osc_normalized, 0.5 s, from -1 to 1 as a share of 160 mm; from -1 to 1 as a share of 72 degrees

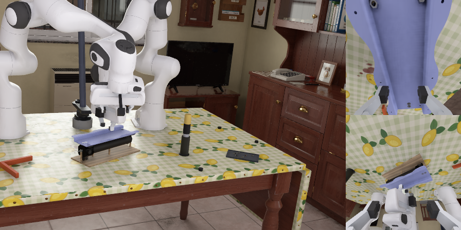R 583 -33 257, -40 7 -91, -18 -98 0, 78. L 399 -3 133, 1 -1 -100, 94 33 1, 47. Camera 2086 -572 699, -85 44 -27, 44 89 9

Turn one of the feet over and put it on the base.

[0.000, 0.000, 0.000, 0.000, 0.000, 0.000, -0.95, -0.403, 0.022, 0.172, 0.002, 0.000, -0.395, 0.01]
